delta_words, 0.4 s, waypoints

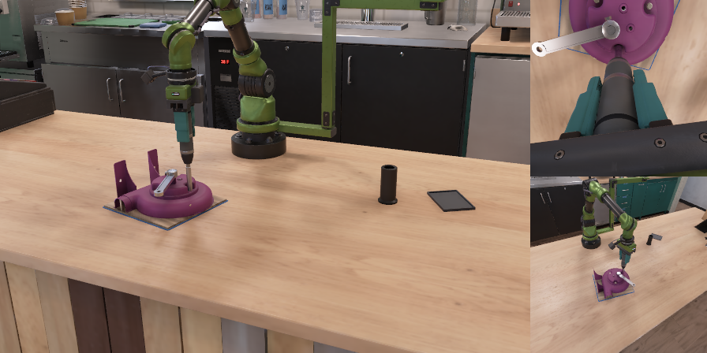R -196 423 1406, 0 100 0, 19 0 98, 33. Camera 614, -1 36 93, 100 2 0

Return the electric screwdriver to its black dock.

R right 1 up 24 near 1 tipaway 0 close 33
